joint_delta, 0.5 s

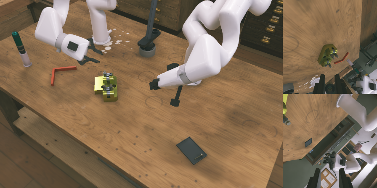R joints 29 11 -14 121 76 83 96, 439 11 253, -32 90 -30, -71 -1 71, 30. L joints 41 -32 -60 142 23 62 28, 420 323 231, 12 -73 -68, 78 -35 52, 15. Camera 1063 694 947, -57 -39 -72, -57 82 1

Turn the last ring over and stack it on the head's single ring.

R509506510496517484501500 L571439515589645368485493
